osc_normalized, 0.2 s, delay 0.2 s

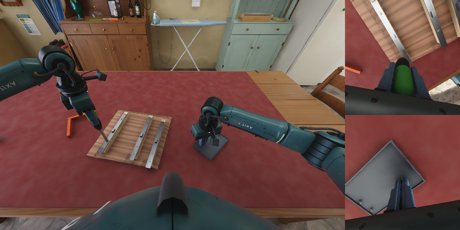R 444 -133 15, 1 0 -100, -30 95 0, 2. L 438 282 176, 1 0 -100, -80 -60 -1, 30. Base. Head 0 45. Camera 109 0 522, 71 0 -71, 0 -100 0

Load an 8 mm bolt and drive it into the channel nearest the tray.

[0.000, 0.000, 0.000, 0.000, 0.000, 0.000, 1.00, 0.000, 0.002, 0.023, 0.000, 0.000, 0.000, 1.00, 0.000, 0.000, 0.000, 0.000, 0.000]
